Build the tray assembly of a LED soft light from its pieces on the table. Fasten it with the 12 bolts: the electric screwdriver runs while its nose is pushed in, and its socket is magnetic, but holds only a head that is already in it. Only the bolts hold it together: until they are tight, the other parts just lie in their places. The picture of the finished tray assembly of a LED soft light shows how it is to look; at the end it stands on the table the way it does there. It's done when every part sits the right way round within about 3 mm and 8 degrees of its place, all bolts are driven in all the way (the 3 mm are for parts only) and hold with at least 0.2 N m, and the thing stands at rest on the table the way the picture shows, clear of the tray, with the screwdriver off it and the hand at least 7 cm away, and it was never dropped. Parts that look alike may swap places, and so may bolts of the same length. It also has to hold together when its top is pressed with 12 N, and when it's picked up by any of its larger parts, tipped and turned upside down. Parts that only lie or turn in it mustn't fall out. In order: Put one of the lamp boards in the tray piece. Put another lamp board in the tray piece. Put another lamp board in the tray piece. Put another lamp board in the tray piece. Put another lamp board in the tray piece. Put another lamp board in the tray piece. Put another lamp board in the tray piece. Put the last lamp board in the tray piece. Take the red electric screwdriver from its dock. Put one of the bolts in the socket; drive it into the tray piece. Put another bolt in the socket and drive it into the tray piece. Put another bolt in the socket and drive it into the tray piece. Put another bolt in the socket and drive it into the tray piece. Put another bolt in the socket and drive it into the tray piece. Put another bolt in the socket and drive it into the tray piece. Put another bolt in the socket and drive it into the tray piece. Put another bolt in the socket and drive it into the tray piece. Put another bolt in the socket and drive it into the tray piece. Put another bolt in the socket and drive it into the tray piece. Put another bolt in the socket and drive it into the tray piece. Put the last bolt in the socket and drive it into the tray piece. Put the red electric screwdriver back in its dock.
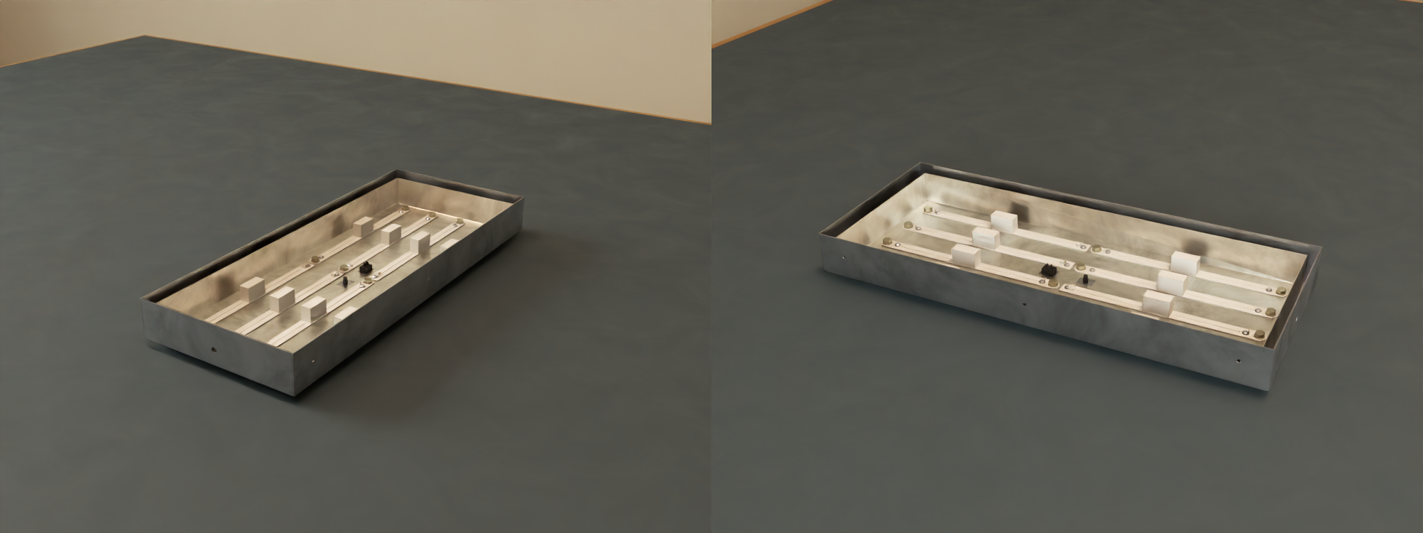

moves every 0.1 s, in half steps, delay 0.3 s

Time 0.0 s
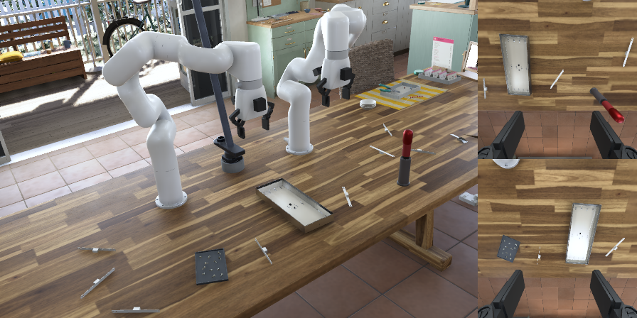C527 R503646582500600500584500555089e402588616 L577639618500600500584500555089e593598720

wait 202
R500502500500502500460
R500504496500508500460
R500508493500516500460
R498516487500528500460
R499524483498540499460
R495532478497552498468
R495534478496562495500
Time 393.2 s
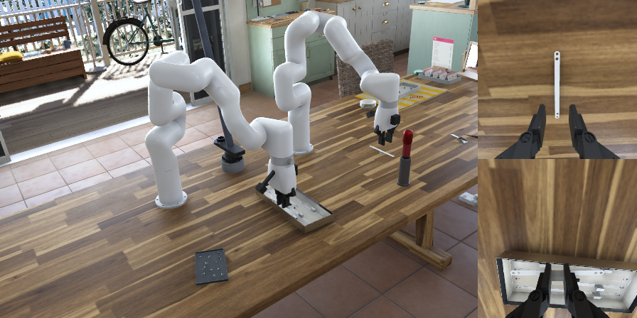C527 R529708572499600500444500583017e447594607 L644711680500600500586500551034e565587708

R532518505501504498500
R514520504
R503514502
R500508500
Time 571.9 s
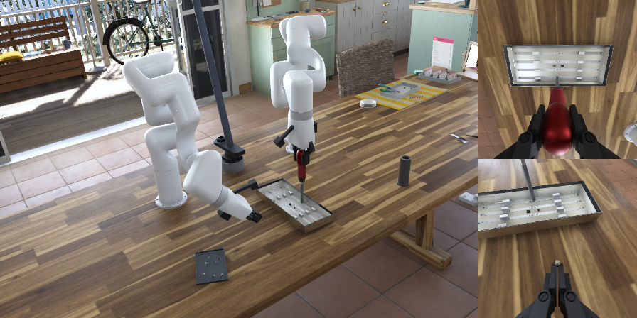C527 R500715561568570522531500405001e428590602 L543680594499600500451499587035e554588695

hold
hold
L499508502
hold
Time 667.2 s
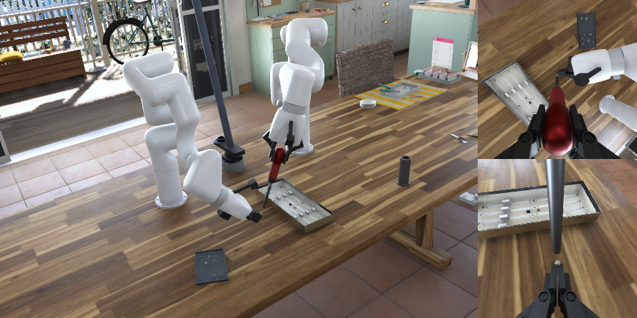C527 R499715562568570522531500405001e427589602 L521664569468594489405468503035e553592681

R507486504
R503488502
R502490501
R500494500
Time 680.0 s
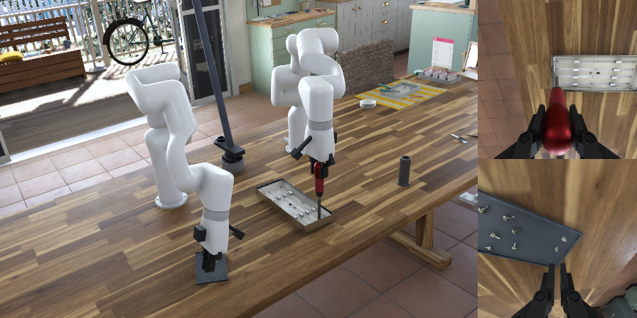C527 R462717504477595478553494415008e432595588 L553676562499600499451500587035e558599668

R500520500500502500500 L500504500
R498510496 L500502500
R497510501 L500504500
L500504500
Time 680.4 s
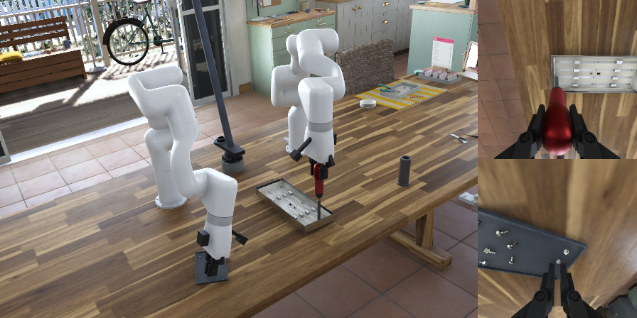C527 R462722505476595478551493414008e434597585 L553677561499600499451500587035e557600668

R500502500 L502506501
hold
hold
R500500500500500500503
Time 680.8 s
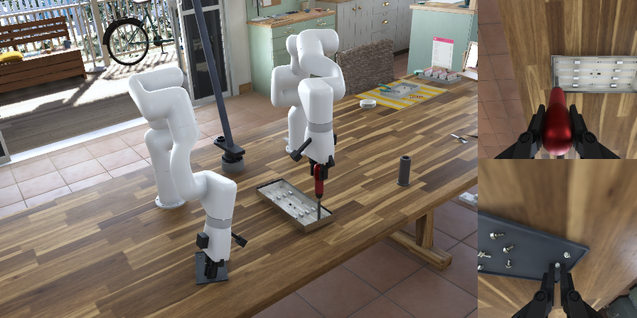C527 R462723505476595479551494414008e435598585 L553677561499600500451500587035e558600667

R500500500500500500503
R500500500500500500503
R500502500500500500497
hold
hold
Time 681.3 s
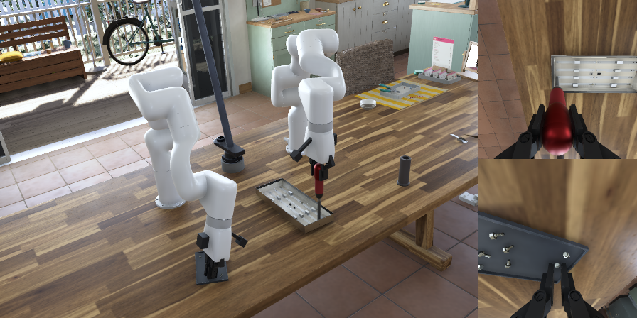C527 R462723505476595479551493414010e435598584 L553677561498600499451500587035e558600668

R500500500500500500497
hold
hold
R500496500
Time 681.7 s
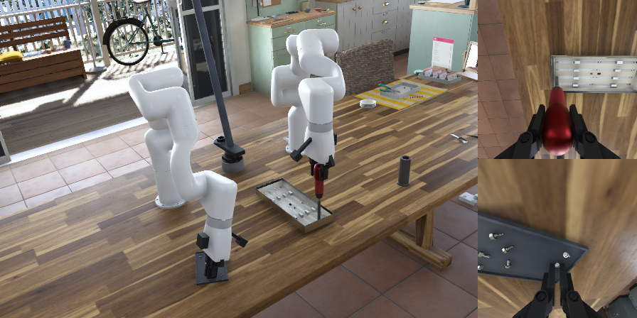C527 R462723505476595479551493414006e435598584 L553677561498600499451500587035e558600668

R500492500
R500488500
R499488502
R499490502
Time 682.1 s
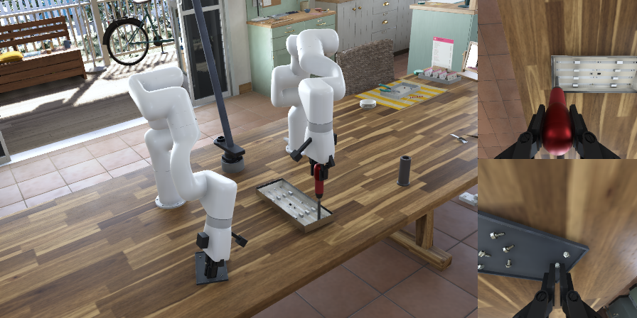C527 R462722505476595479551493414006e434597585 L553677561498600499451500587035e558600668

hold
hold
hold
hold
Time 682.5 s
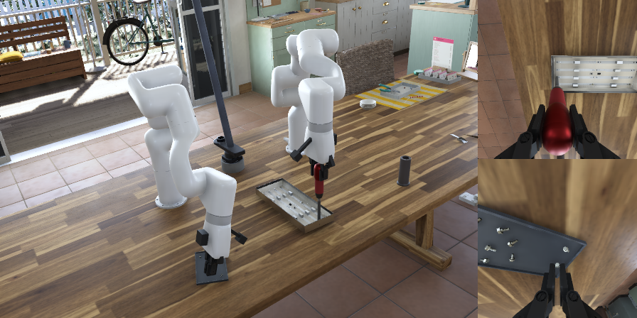C527 R462720505476595479551493414006e434597586 L553677561498600499451500587035e558600668

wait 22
R501500503502500501500 L502504501
R499500509505502503500 L502502501
R500502512509502505500 L501498503
R500506512509502505500 L501496503
R501510510505502503500 L501498503
R500510504 L500500500
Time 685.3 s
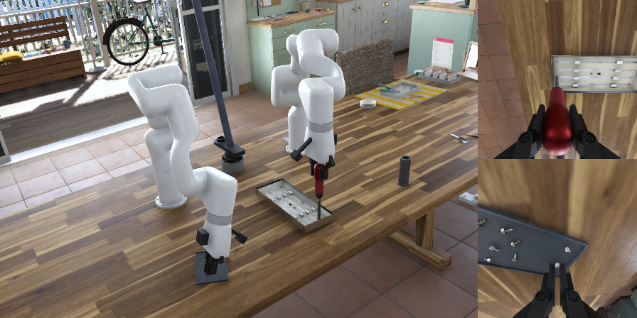C527 R462720506475595481550496414006e434597586 L553677561498600499451500587035e558600668

R500508500 L501504498
R500504500500500500503 L501504498
hold
hold
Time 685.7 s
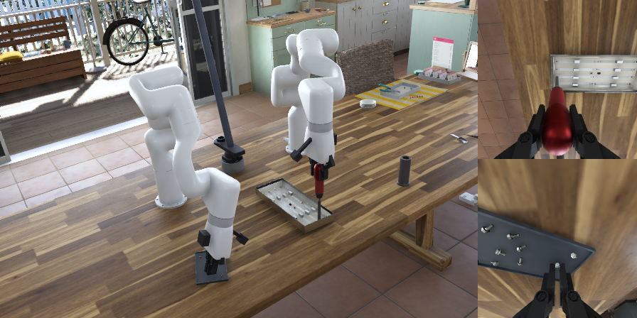C527 R462722507473595485550500413006e435598585 L553678562499600500451500587035e558599668

L500500500
hold
R498502499502500497500
R496504495505500491500
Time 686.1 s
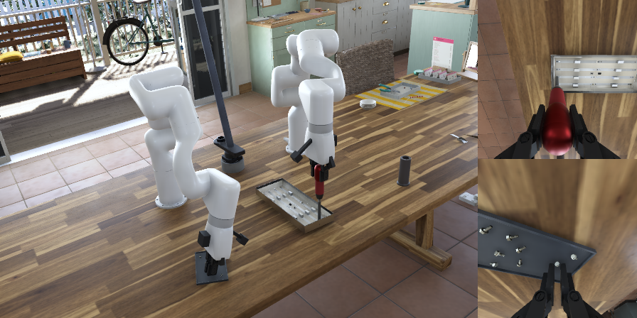C527 R462722508473595484550500413008e435598585 L553679562498600499451500587035e558600668

R493504496508500486500
R493504496510500483500
R493502496508500484500
R495504497504500489500
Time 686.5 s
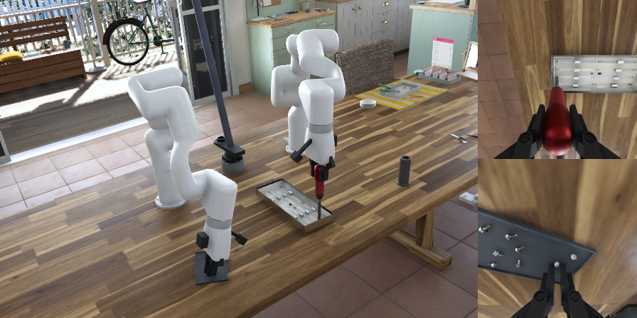C527 R462723507478597488550500413008e433598584 L553679562498600499451500587035e558600668

R497504501503500495500
hold
hold
hold
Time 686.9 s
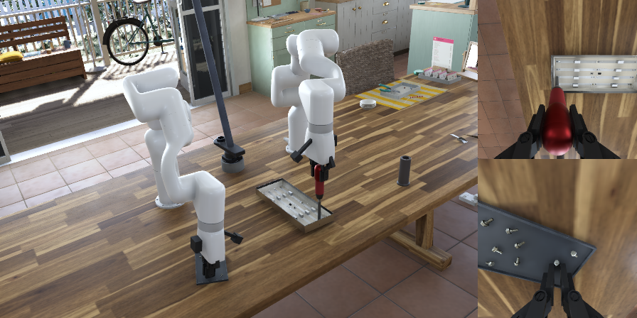C527 R461724506486599492550500413008e431598583 L553679562498600499451500587035e558600668

hold
hold
hold
hold
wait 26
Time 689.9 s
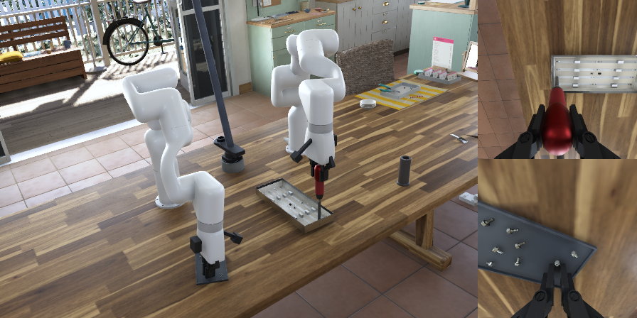C527 R461724506487599492550500413008e430598583 L553679562498600499451500587035e558600668

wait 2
R500502500500500500492
hold
L499502502
R501498498 L497502501
R501486498
R507476504501500498500 L498502499
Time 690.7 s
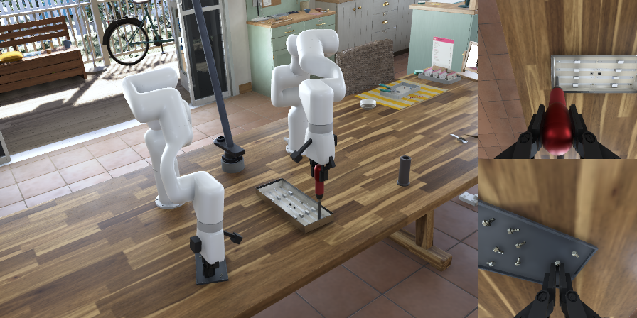C527 R460724507487599492550500413002e430598583 L553679562498600499450500587035e558599668

R513476513501502494500 L502502501
R521476536505504487500 L503502502
R526464553507508481500 L505502503
R537452574508512475500
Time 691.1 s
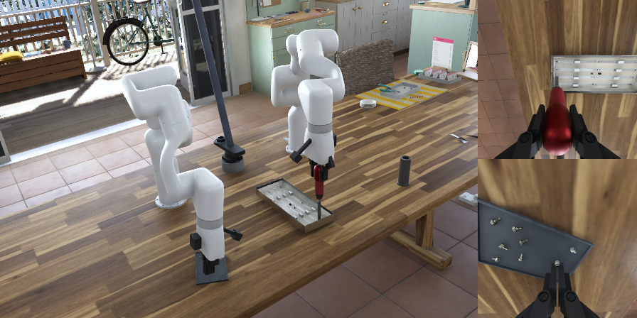C527 R462720508488599493549500413002e429596585 L553679562499600499451500587035e558600668

R543456596511516469500 L498500503
R547462605514516464500 L495500504
R551472605517514464500 L493502503
R558488598519510460500 L496502500
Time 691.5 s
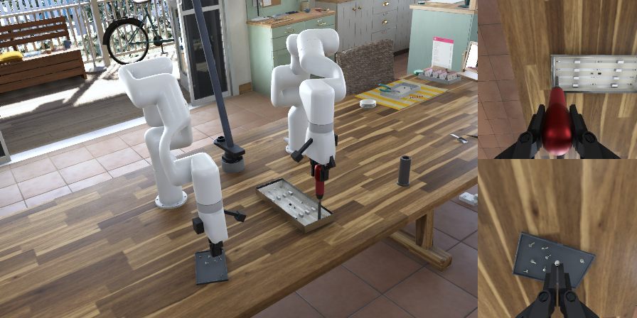C527 R469711524506600499541497409001e425590599 L554679562498600499450500587035e558599668

R564506588520506456500 L499502497
R567522578519504453500 L502502497
R574532568517500452500 L504502498
R570532558515500455500
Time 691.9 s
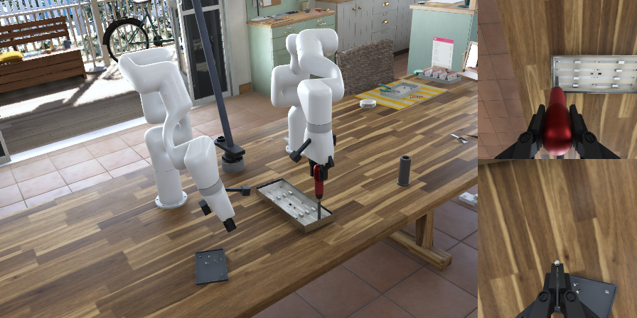C527 R481708545535593510533498405001e423587612 L553679562499600499451500587035e557599668

R560524548514500462500 L502500501
R543514537511500474500
R525506524508500484500 L499500502
R512500514 L499500502
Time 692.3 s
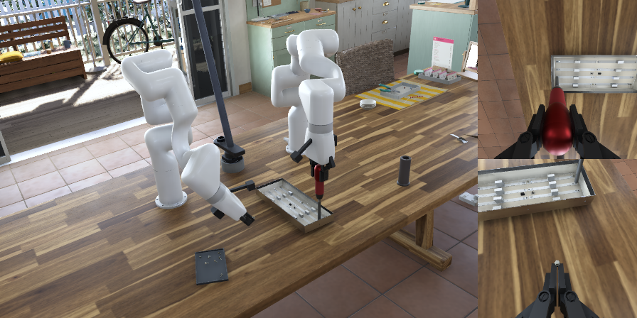C527 R496714558562576520532499405001e427589604 L553679562498600499451500587035e558599668

hold
R502500501501500498500
hold
hold
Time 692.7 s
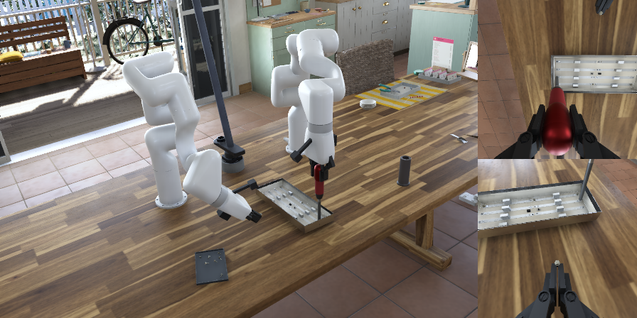C527 R499715561567570523532500405001e427589602 L553679562499600499450500587035e558599668

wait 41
L502504501
L501508503
L501512503
L499512502
L499512502
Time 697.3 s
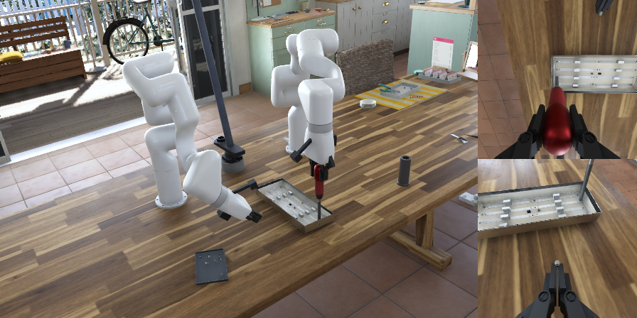C527 R499715561568570523532500405001e427589602 L553679562498600499451500587035e558599668

L501514503
hold
hold
L501510503
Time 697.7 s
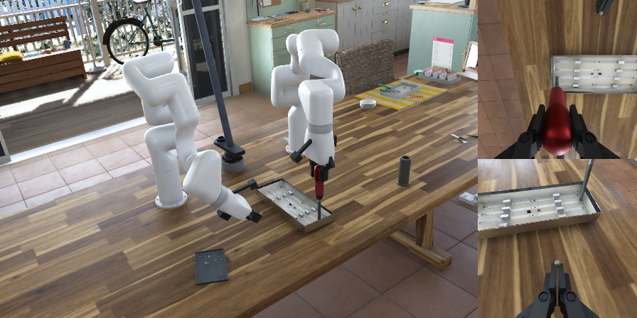C527 R499715561568570523532500405001e427589602 L553679562499600499451500587035e558599668

hold
hold
hold
hold
